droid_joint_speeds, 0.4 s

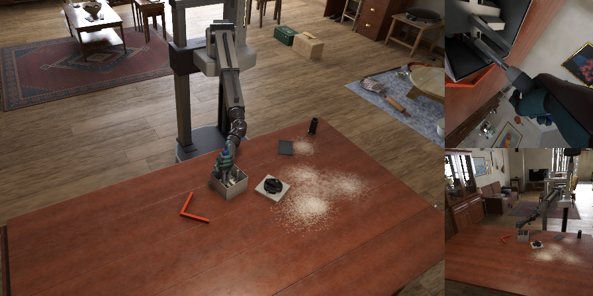R joints 21 76 218 -88 -30 0, 792 -434 945, 2 -99 -12, 98 5 -21, 0, tips 35 65 102, 19 34 77, 5 28 74, -8 26 68, -20 28 65. Torso joints 678. Base. Camera 1667 -894 1919, -65 38 -66, 47 88 3

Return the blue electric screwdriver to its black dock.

[0.00, 0.03, -0.005, 0.04, 0.00, -0.05, 1.00, 0.000, 0.000, 0.000, 0.000, 0.000, 0.000, 0.000, 0.000, 0.000, -0.003, 0.002, 0.002, 0.000, 0.000, 0.000, 0.000, 0.000, 0.000, 0.000]
